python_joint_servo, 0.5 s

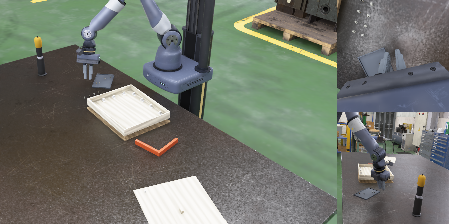R joints 29 39 97 25 40 -88, 475 -162 48, 22 19 -96, 65 -76 0, 16. Torso joints 430. Base. Camera 1513 1468 1062, -60 -59 -54, -73 68 5
arm.servo_j([0.506, 0.686, 1.692, 0.435, 0.704, -1.531])
arm.gripper.move(0.016)
torso.move(0.430)
base.move(0.000, 0.000, 0.000)

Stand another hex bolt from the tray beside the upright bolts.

base.move(0.000, -0.009, 0.000)
